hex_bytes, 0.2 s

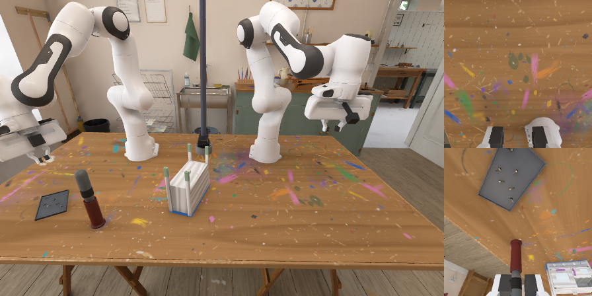R -641 381 649, 33 93 -16, 44 -1 90, 12. L 387 261 675, 0 100 -1, -100 0 1, 27. Camera 591, 1 45 89, 100 -1 0

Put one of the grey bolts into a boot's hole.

9BA77992280D8C482FD86800800800800800800A8C
